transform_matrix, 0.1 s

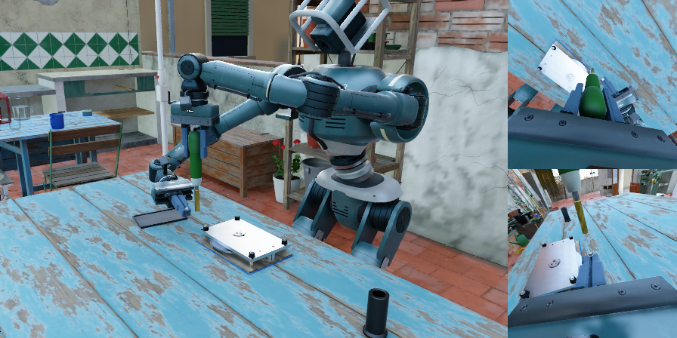R 516 -122 96, 17 95 -28, 99 -16 4, 3. L 518 -57 275, 2 1 -100, 49 -87 0, 34. Base. Camera 1112 856 567, -62 -72 -30, -76 65 1
right matrix: 0.004 0.986 0.167 0.516 0.280 -0.161 0.946 -0.122 0.960 0.043 -0.276 0.096; gripper: 0.003
left matrix: 0.870 0.493 0.018 0.518 0.493 -0.870 0.012 -0.057 0.022 -0.002 -1.000 0.275; gripper: 0.034
base: 0.000 0.000 0.000

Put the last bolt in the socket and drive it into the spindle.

right matrix: 0.024 0.985 0.171 0.514 0.135 -0.173 0.976 -0.092 0.990 0.000 -0.138 0.101; gripper: 0.000
left matrix: 0.870 0.494 0.018 0.518 0.493 -0.870 0.011 -0.057 0.021 -0.001 -1.000 0.276; gripper: 0.000
